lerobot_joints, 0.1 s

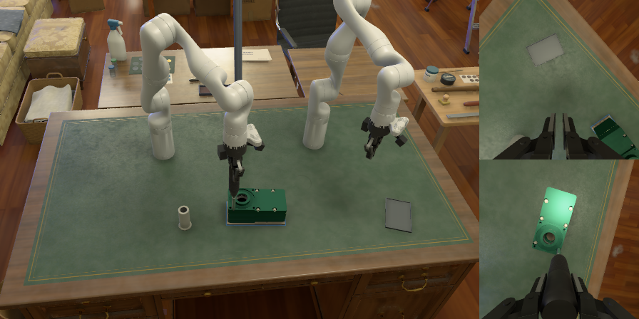R joints 18 26 -22 81 10 75 59, 462 -75 278, 1 0 -100, 98 17 1, 36. L joints -5 10 8 98 -2 71 -32, 426 405 291, 0 0 -100, 71 -71 0, 10. Camera 1457 -208 1349, -70 10 -71, 12 99 2
{"right_j1.pos": 18.2, "right_j2.pos": 25.8, "right_j3.pos": -22.2, "right_j4.pos": 80.8, "right_j5.pos": 10.1, "right_j6.pos": 75.0, "right_j7.pos": 59.1, "right_grip.pos": 42, "left_j1.pos": -5.3, "left_j2.pos": 10.2, "left_j3.pos": 7.7, "left_j4.pos": 98.5, "left_j5.pos": -1.7, "left_j6.pos": 71.3, "left_j7.pos": -31.5, "left_grip.pos": 12}

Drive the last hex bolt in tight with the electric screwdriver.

{"right_j1.pos": 18.2, "right_j2.pos": 26.0, "right_j3.pos": -22.1, "right_j4.pos": 81.2, "right_j5.pos": 10.1, "right_j6.pos": 74.5, "right_j7.pos": 59.0, "right_grip.pos": 0, "left_j1.pos": -5.3, "left_j2.pos": 10.2, "left_j3.pos": 7.7, "left_j4.pos": 98.5, "left_j5.pos": -1.7, "left_j6.pos": 71.3, "left_j7.pos": -31.5, "left_grip.pos": 12}
